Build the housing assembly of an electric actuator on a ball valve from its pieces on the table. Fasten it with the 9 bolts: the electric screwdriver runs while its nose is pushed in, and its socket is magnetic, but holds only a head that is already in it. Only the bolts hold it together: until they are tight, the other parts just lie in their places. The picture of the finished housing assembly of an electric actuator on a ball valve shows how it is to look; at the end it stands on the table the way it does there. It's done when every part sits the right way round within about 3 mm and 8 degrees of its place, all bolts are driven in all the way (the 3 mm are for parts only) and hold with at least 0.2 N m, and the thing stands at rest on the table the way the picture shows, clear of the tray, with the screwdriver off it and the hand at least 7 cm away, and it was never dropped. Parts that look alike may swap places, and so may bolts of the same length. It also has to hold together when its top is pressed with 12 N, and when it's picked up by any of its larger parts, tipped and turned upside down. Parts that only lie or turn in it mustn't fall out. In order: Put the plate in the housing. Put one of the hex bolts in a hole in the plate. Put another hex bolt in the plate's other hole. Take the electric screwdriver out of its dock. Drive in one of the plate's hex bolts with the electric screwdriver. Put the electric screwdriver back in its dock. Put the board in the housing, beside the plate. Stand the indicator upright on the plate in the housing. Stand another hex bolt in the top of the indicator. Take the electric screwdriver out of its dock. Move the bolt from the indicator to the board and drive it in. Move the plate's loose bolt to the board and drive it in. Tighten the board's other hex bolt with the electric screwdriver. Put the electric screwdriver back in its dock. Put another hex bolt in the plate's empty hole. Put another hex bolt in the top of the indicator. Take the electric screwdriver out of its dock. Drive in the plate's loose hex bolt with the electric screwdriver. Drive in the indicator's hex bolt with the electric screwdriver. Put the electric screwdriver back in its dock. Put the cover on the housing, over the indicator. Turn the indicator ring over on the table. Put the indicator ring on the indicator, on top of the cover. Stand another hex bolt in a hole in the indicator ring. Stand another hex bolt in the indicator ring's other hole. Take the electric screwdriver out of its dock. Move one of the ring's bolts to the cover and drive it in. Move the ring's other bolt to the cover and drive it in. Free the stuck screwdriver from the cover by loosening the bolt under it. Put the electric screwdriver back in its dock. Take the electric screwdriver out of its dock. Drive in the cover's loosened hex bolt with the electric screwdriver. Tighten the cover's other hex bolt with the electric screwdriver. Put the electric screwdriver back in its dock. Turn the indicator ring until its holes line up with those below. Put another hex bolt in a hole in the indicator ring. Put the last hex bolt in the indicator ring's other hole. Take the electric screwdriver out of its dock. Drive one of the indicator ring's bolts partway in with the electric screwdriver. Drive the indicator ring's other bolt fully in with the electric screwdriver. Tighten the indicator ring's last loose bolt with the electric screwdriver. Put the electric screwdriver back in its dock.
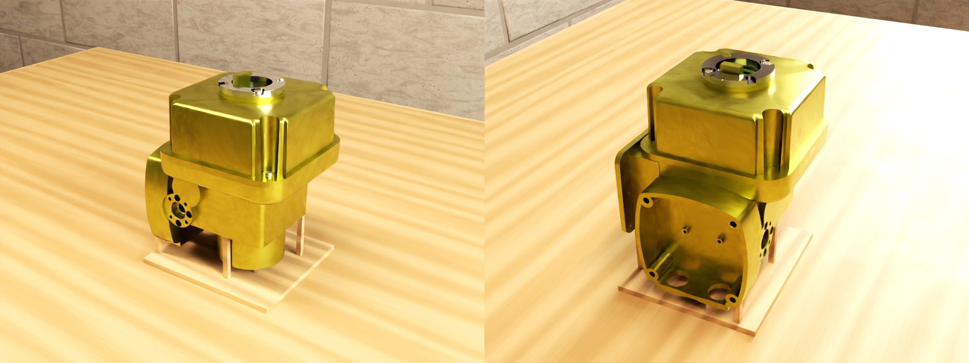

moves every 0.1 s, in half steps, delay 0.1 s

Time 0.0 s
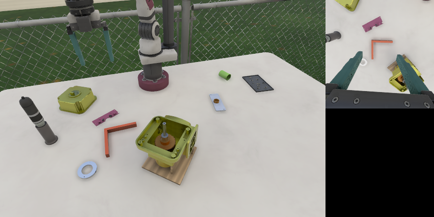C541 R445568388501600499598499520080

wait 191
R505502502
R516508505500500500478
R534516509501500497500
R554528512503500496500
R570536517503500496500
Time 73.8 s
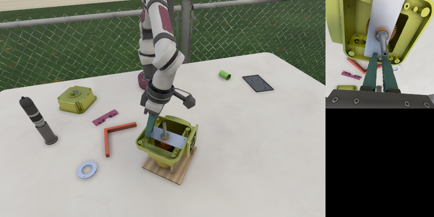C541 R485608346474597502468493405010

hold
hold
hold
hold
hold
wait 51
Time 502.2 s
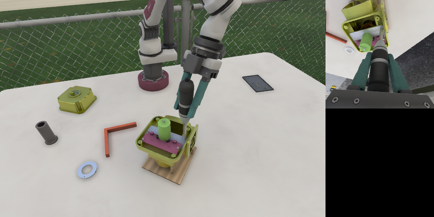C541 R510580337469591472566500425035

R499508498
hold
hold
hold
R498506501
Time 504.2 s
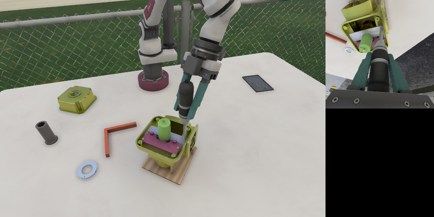C541 R510581337469591472566499425035

hold
hold
hold
hold
R499506498
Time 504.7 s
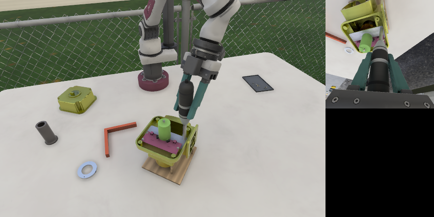C541 R510581337469591472567499425035

hold
hold
hold
hold
hold
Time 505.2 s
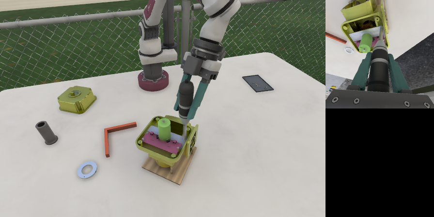C541 R510581337469591472567499425035

hold
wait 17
R499502498
R497496499
R497486499
R498474501
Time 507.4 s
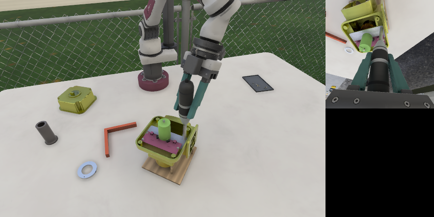C541 R510580337470591472567499425035

R494450501
R488434504498502501500
R473418505501506502500
R461412508501508502500
R450422509498510501500
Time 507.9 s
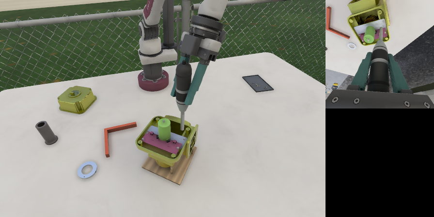C541 R506565338468591473565500424035

R447438508498510501500
R456462508498508501500
R469484505500506500500
R484500504500504500500
R494506501
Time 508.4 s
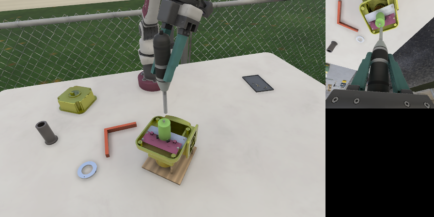C541 R496554340467591474560499420035

hold
hold
hold
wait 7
R500502500
R500508500
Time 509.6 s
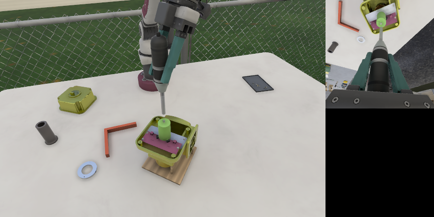C541 R495555340467591474559499419035

R501510502
R499510503
R499510503
R498510501
R500510500
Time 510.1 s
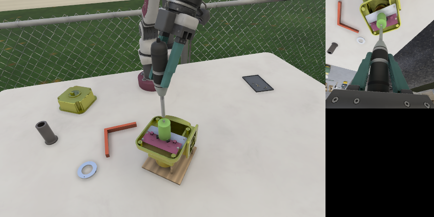C541 R495559340467591474559499419035

R499510503
R499508503
R500506500
R500506500
R500504500
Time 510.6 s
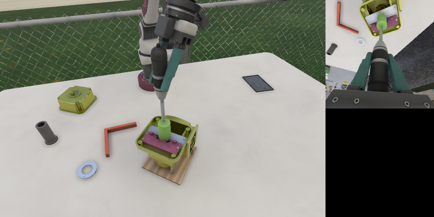C541 R495561340467591474559499419035

R500502500
R500504500
hold
R503502501
R503504501
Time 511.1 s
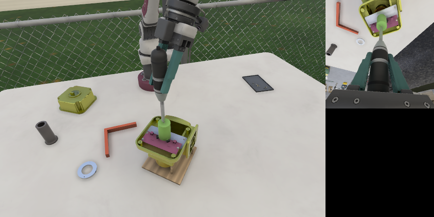C541 R495562340467591474559499419035

R500506500
R500508500
R500508500
R500508500
R500508500
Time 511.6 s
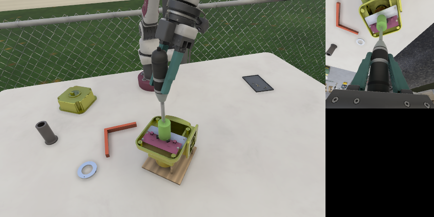C541 R495563340466591474559499419035

R499508498
hold
R500508500
R497508499
hold
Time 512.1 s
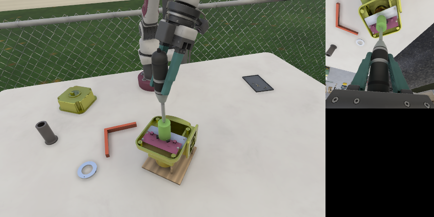C541 R495564340467591474559498419035

R497508499
hold
hold
hold
hold
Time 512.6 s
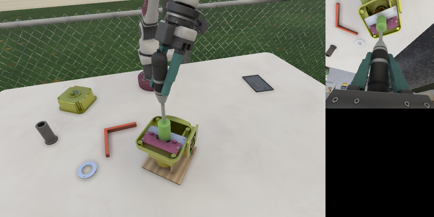C541 R495564340467591474559498419035

hold
R499508498
hold
hold
R497506499
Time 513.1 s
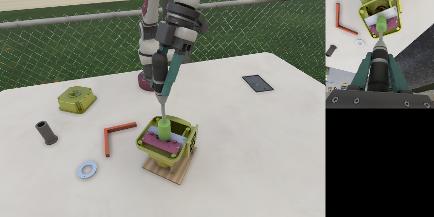C541 R495564340467591474559498419035

hold
hold
hold
R497508499
hold
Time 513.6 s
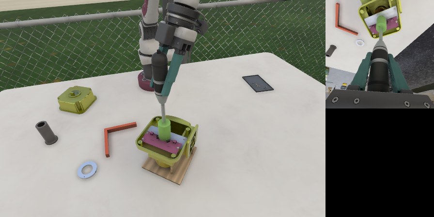C541 R495564340467591474559498419035

hold
R498506501
hold
hold
R497508499
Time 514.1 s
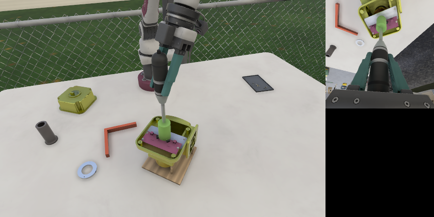C541 R495564340467591474559498419035

hold
R499508498
hold
hold
hold
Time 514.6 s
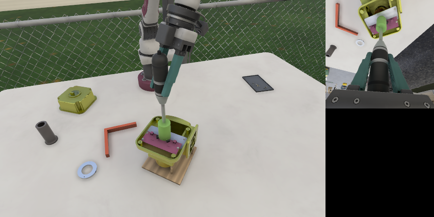C541 R495565340467591474559498419035

R498508501
hold
hold
R497506499
hold
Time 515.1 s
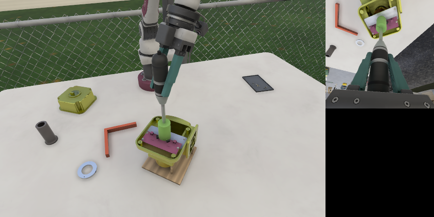C541 R495565340467591474559498419035

hold
hold
hold
hold
hold
